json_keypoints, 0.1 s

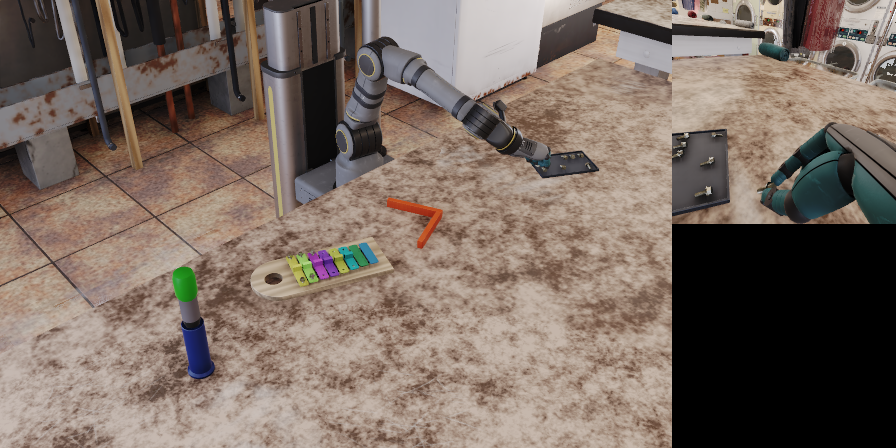R 514 152 74, -20 56 -80, 94 35 1, 1, tips 13 29 104, 13 48 105, 5 37 61. Base. Camera 1349 -1155 967, -63 52 -58, 65 76 -3
{"arm": {"points": [538.4, 83.9, 170.4, 504.2, 148.1, 74.3, 523.6, 155.4, 74.5], "thumb": [13.4, 29.0, 104.0], "index": [13.4, 47.9, 105.2], "middle": [5.5, 36.9, 60.7]}, "base": [0.0, 0.0, 0.000]}

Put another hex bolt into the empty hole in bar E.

{"arm": {"points": [526.2, 38.3, 172.3, 498.1, 101.7, 73.8, 517.4, 107.1, 73.8], "thumb": [13.2, 30.3, 103.7], "index": [13.5, 46.6, 104.8], "middle": [5.4, 36.7, 61.1]}, "base": [0.0, 0.3, 0.000]}
